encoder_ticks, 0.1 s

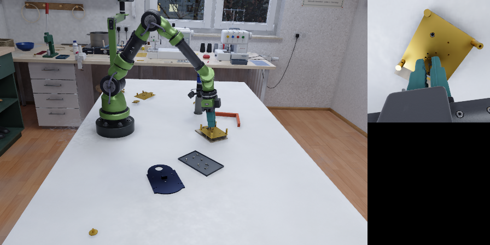R joints 11 27 10 111 -22 39 19, 431 -34 55, 17 -5 -98, -39 -92 -2, 11. Camera 222 -1189 571, 7 91 -41, 100 -5 4
2177,2358,2157,3306,1799,2489,2266,11

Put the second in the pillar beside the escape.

2180,2347,2161,3306,1800,2502,2256,18
